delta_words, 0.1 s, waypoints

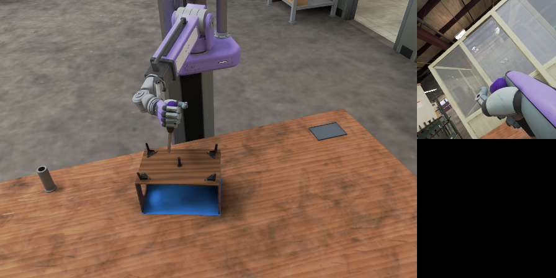R -79 647 913, 97 3 -22, -20 -34 -92, 0, tips 36 65 102, 19 31 73, 6 29 74, -8 26 69, -20 27 68. Base. Camera 1031, -2 64 77, 100 3 0

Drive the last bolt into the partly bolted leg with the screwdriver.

R left 69 up 11 away 3 tipnear 1 cw 7 tipright 6t498502499i500500494m500500499r499503484l503501485 B500500500
